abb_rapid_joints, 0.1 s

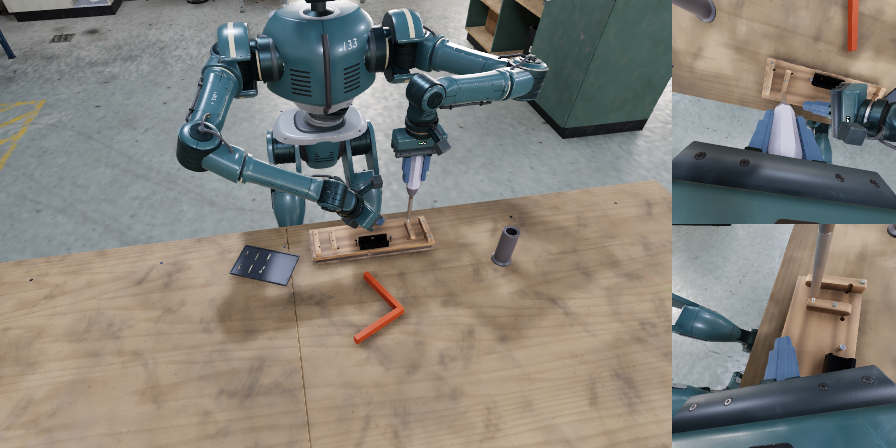R joints 83 17 -111 93 -59 38 -61, 361 94 40, -28 61 -74, 91 42 1, 0. L joints 89 47 -79 119 -86 99 72, 384 165 193, 0 0 -100, 0 -100 0, 29. Torso joints 339. Base. Camera 1138 -128 819, -70 10 -70, 16 99 -2
T_ROB_R: MoveAbsJ [83.0,16.9,-110.8,93.2,-59.1,38.0,-61.1], vmax, fine, tool0;
T_ROB_R: g_MoveTo 0.0;
T_ROB_L: MoveAbsJ [88.6,46.9,-79.3,119.1,-85.9,99.0,72.3], vmax, fine, tool0;
T_ROB_L: g_MoveTo 29.2;
Set_torso [338.9];
Set_base [0.0,0.0,0.0];

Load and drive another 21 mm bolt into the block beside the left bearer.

T_ROB_R: MoveAbsJ [82.7,16.7,-111.1,92.9,-59.4,37.9,-61.0], vmax, fine, tool0;
T_ROB_R: g_MoveTo 2.8;
T_ROB_L: MoveAbsJ [88.2,46.9,-79.5,119.1,-86.3,98.7,72.2], vmax, fine, tool0;
T_ROB_L: g_MoveTo 0.3;
Set_base [0.0,-0.1,0.0];
